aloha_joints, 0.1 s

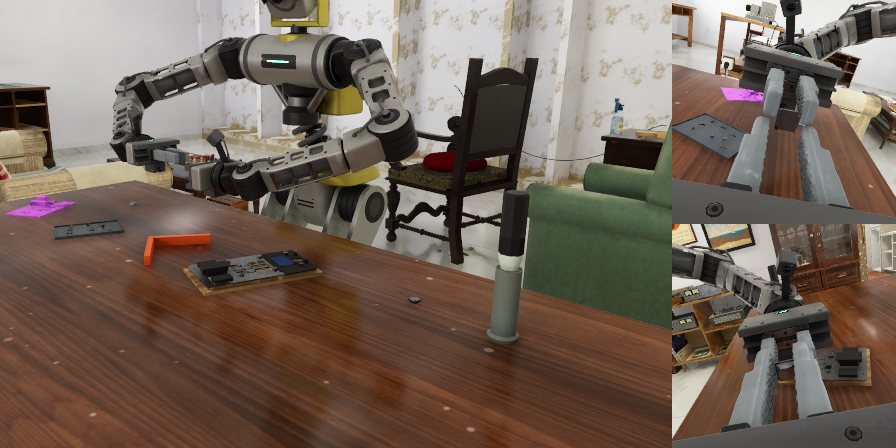R joints 62 49 -92 101 3 38 -121, 401 -10 947, 1 100 0, 100 -1 -1, 16. L joints 56 48 -87 99 -4 38 -118, 401 10 925, 1 -100 -1, -100 -1 2, 25. Torso joints 391. Base. Camera 1199 1130 1194, -73 -63 -28, -66 75 2
[0.977, 0.837, -1.518, 1.731, -0.070, 0.661, -2.056, 0.22, 1.088, 0.856, -1.609, 1.770, 0.044, 0.657, -2.115, 0.15, 0.391, 0.000, 0.000, 0.000]

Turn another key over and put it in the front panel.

[0.977, 0.837, -1.518, 1.731, -0.070, 0.661, -2.056, 0.10, 1.088, 0.856, -1.609, 1.770, 0.044, 0.657, -2.116, 0.10, 0.391, 0.000, 0.000, 0.000]
